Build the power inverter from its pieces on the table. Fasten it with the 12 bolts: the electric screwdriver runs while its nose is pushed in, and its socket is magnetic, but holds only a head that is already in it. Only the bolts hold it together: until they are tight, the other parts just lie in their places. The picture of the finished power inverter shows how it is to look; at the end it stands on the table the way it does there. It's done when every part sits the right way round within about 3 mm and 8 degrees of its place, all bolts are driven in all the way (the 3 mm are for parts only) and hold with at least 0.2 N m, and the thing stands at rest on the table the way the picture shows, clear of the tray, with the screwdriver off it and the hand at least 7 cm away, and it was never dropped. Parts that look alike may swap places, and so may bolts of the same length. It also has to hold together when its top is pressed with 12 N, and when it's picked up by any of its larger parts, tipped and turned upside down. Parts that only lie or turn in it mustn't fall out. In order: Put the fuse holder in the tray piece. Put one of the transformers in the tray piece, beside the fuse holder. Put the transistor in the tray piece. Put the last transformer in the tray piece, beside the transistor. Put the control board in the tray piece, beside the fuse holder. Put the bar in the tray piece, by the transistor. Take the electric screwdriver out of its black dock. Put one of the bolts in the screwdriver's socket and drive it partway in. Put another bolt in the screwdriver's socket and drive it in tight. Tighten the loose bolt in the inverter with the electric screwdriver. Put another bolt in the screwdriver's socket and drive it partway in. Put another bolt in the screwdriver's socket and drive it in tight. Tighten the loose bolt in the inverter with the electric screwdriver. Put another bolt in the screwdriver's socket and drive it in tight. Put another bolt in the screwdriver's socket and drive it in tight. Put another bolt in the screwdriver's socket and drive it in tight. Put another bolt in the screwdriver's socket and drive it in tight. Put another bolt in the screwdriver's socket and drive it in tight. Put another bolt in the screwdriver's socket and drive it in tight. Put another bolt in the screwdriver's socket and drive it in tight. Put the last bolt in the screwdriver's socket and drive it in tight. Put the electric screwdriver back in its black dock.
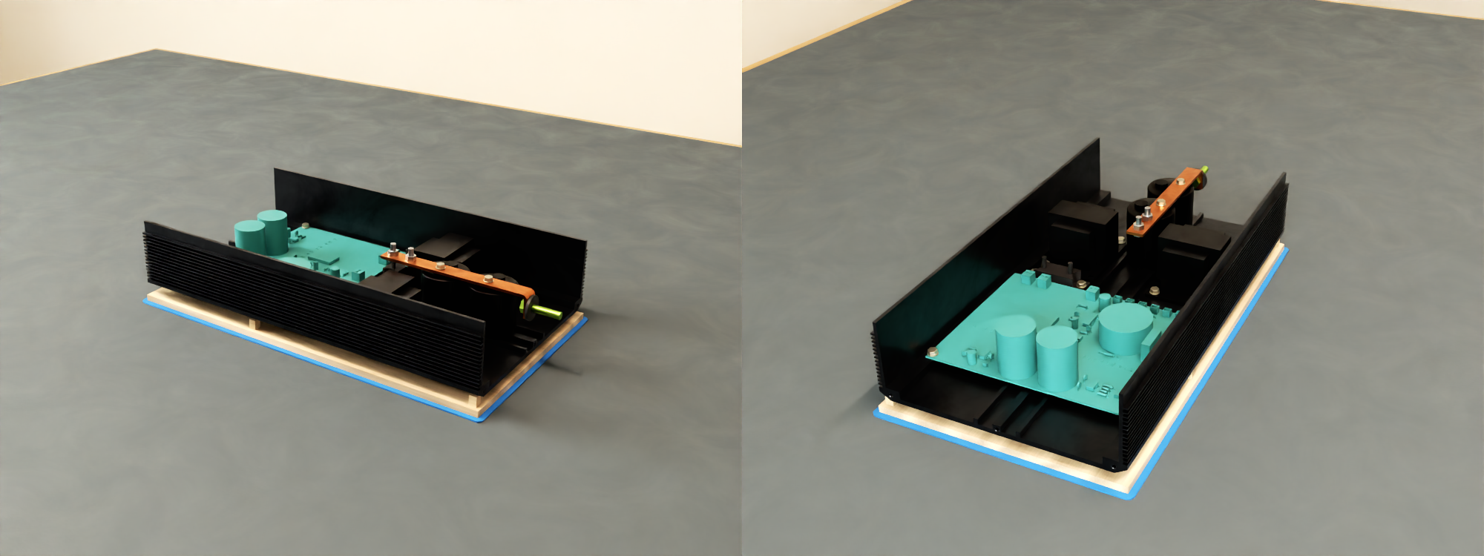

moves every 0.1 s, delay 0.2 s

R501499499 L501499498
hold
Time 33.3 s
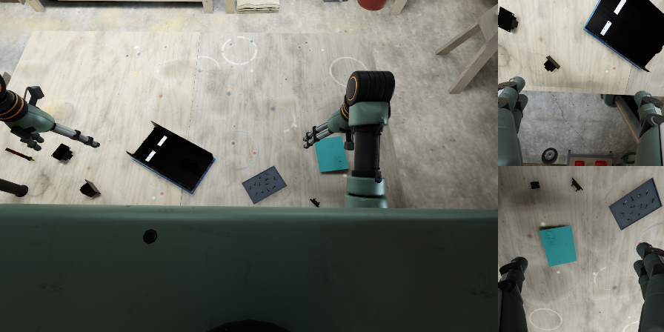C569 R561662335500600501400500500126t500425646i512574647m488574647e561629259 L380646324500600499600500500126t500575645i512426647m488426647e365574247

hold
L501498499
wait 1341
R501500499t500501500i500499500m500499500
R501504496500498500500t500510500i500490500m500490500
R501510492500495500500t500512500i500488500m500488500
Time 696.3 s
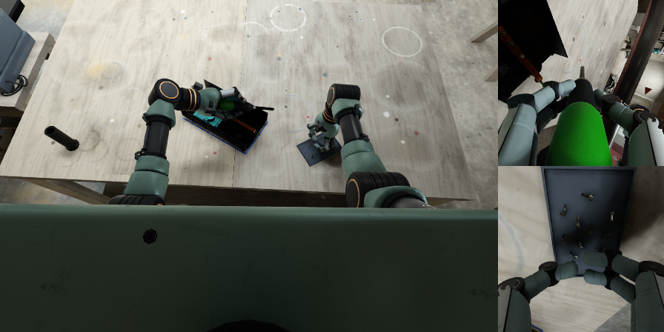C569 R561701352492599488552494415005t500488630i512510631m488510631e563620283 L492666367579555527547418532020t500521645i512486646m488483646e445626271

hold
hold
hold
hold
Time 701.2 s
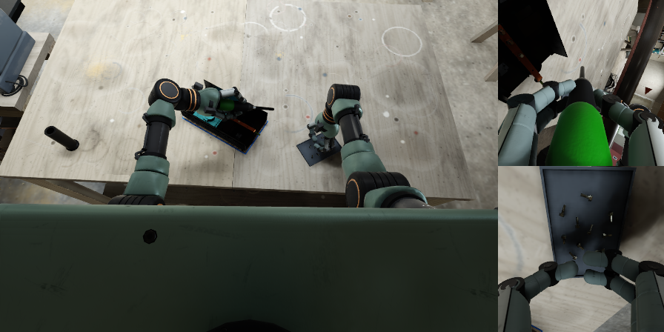C569 R561702352492599488552494415005t500488630i512510631m488510631e563620283 L492666367579555527547418532020t500521645i512486646m488483646e445626271

R500513497
R500510498
R500507498500501500500
R500504499
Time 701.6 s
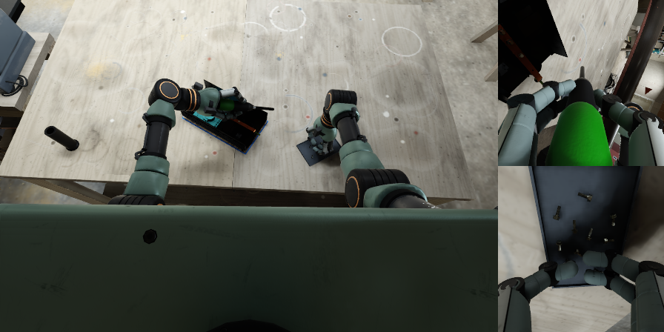C569 R562708351493599487551493415005t500488630i512510631m488510631e563619285 L492666367579556527547418532020t500521645i512486646m488483646e445626271

hold
hold
hold
hold
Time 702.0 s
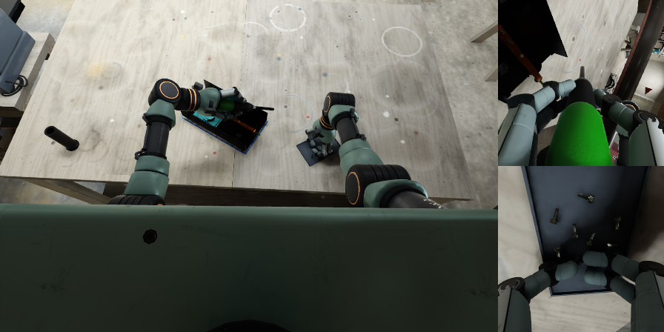C569 R562710351493599487551493414005t500488630i512510631m488510631e563619286 L492666367579555527547418532020t500521645i512486646m488483646e445626271

hold
hold
R499499498
hold
R499499498
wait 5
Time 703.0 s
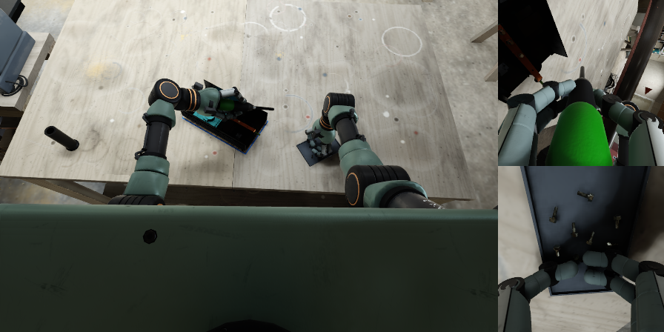C569 R561710351493599487551493414005t500488630i512510631m488510631e563619285 L492666367579555527547418532020t500521645i512486646m488483646e445626271

R500501499
R500502499
hold
Rt500505500i500495500m500495500
hold
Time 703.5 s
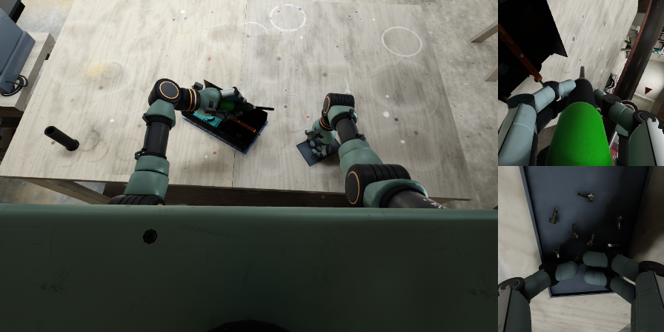C569 R561710351493599487551493414004t500488629i512510630m488510631e563618286 L492666367579555527547418532020t500521645i512486646m488483646e445626271

R500500498t500505500i500495500m500495500
Rt500501499i500499500m500498499 Lt500469485
R499501498t500504498i500497499m500496498
Rm500497498
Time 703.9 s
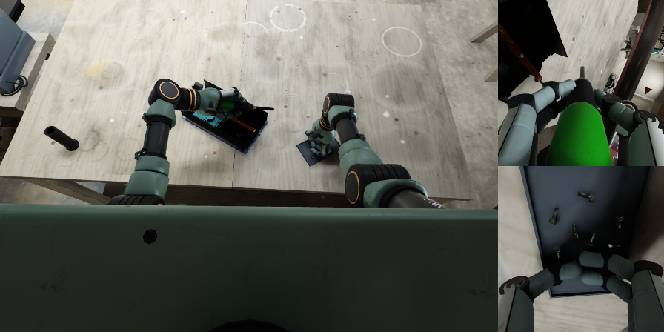C569 R561711351493599487551493414000t500493629i512505630m488505631e563618286 L492666367579555527547418532020t500521645i512486646m488483646e445626271

Rt500502499i500499500m500498499
Ri500499500
hold
hold
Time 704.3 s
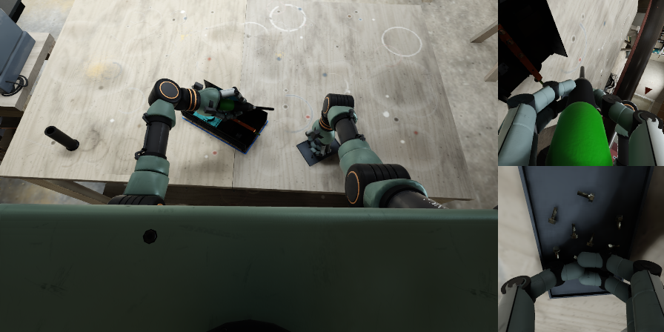C569 R561711351493599487551493414000t500495628i512505629m488504630e563618286 L492666367579555527547418532020t500521645i512486646m488483646e445626271

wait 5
Li500524489
R500499499
R500495498
R500489498
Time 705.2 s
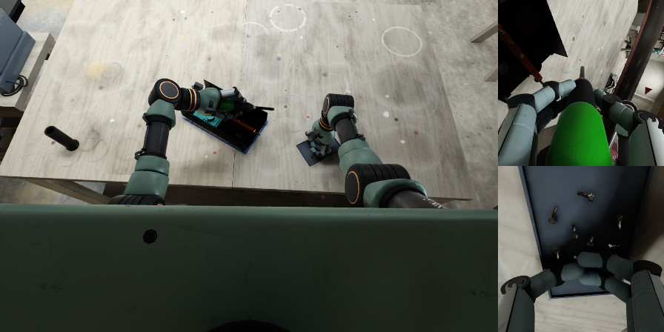C569 R561711351493599487551493414000t500495628i512505629m488504630e563618286 L492666367579555527547418532020t500521645i512486646m488483646e445626271

R500483499
R500479499
R500478498
R500481498
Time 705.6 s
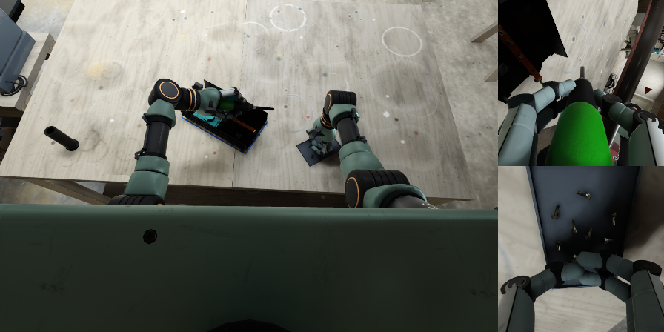C569 R561705351493599487551493414000t500495628i512505629m488504630e563620282 L492666367579555527547418532020t500521645i512486646m488483646e445626271

R500490499
hold
R500499499
hold
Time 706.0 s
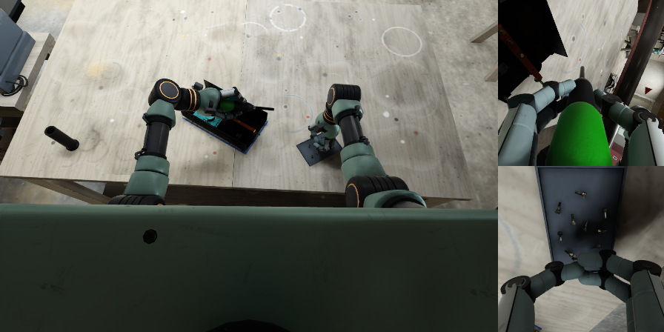C569 R561700351493599487551493414000t500495628i512505629m488504630e563621281 L492666367579555527547418532020t500521645i512486646m488483646e445626271

hold
hold
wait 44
R499498500501498501500
R496498502502493503500
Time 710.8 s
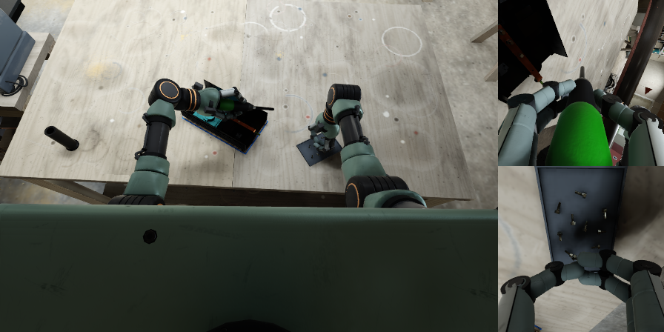C569 R561700351493599487551493414000t500495628i512505629m488504630e563621281 L492666367579555527547418532020t500521645i512486646m488483646e445626271

R493497505504486506500
R489496510508476510500
R485495515512468513500
R482494517515464515500
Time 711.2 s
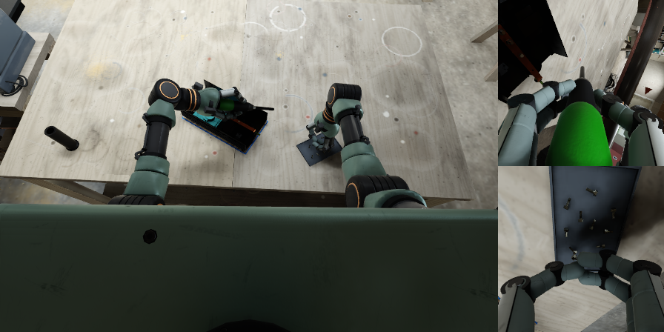C569 R559699353488599490564500423000t500495628i512505629m488504630e564621281 L492666367579555527547418532020t500521645i512486646m488483646e445626271

R481494518518462515500
R481495518521462513500
R479494520524462512500
R479494521526463510500
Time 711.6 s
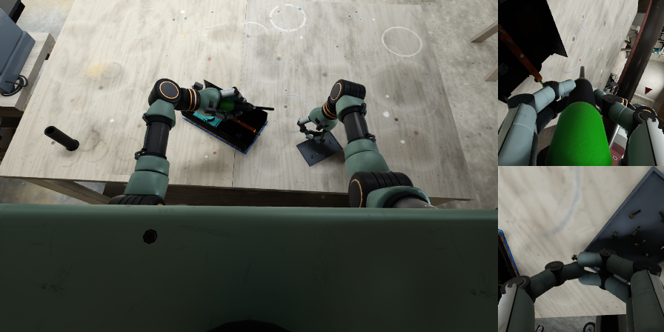C569 R551698361469595501591530471000t500495628i512505629m488504630e565620283 L492666367579555527547418532020t500521645i512486646m488483646e445626271

R479493522529464508500
R478494521531466506500
R478494520532469504500
R479494518531472501500
